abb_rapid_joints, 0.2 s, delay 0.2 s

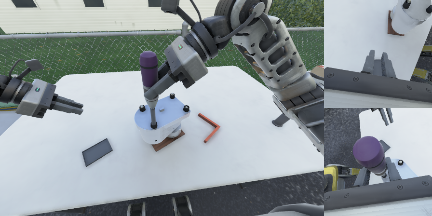R joints 72 37 -45 123 -78 78 -6, 340 -7 345, 1 75 -67, 100 0 0, 36. L joints 60 79 -55 112 -66 66 -43, 419 251 227, 22 -61 -76, -94 -34 -1, 18. Torso joints 381. Base. Head -7 45. Camera 120 -10 496, 70 -8 -71, -12 -99 0
T_ROB_R: MoveAbsJ [72.4,37.0,-45.3,123.0,-78.0,77.8,-6.2], vmax, fine, tool0;
T_ROB_R: g_MoveTo 36.2;
T_ROB_L: MoveAbsJ [60.4,78.8,-55.0,112.4,-66.5,66.1,-42.6], vmax, fine, tool0;
T_ROB_L: g_MoveTo 17.5;
Set_torso [380.7];
Set_base [0.0,0.0,0.0];
Set_head [-6.7,45.1];

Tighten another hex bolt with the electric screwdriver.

T_ROB_R: MoveAbsJ [71.8,37.0,-45.6,123.1,-78.5,77.4,-6.4], vmax, fine, tool0;
T_ROB_R: g_MoveTo 26.2;
T_ROB_L: MoveAbsJ [60.5,78.8,-55.0,112.3,-66.5,66.1,-42.6], vmax, fine, tool0;
Set_base [-0.1,0.0,0.0];
